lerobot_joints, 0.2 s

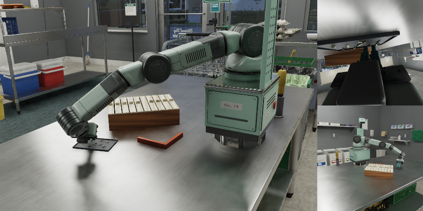R joints -50 95 2 29 -50 86 -49, 495 312 26, 36 -72 -59, 89 45 0, 11. Camera -332 1118 513, 51 -80 -31, -85 -53 -3
{"j1.pos": -49.9, "j2.pos": 95.2, "j3.pos": 2.2, "j4.pos": 28.9, "j5.pos": -49.6, "j6.pos": 86.5, "j7.pos": -49.2, "grip.pos": 11}

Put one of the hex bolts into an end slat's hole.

{"j1.pos": -49.8, "j2.pos": 96.1, "j3.pos": 2.2, "j4.pos": 27.7, "j5.pos": -49.6, "j6.pos": 86.6, "j7.pos": -49.5, "grip.pos": 11}
